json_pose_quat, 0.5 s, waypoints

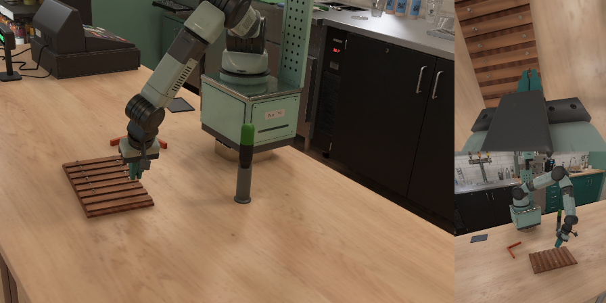R 437 88 64, -6 -38 -92, -99 15 0, 6. Camera 1018 1282 736, -54 -73 -41, -82 57 6
{"arm": {"position": [0.437, 0.088, 0.064], "rotation": [0.151, 0.638, -0.744, 0.129], "gripper": 0.006}}

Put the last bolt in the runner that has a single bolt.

{"arm": {"position": [0.437, 0.087, 0.058], "rotation": [0.150, 0.639, -0.744, 0.128], "gripper": 0.000}}
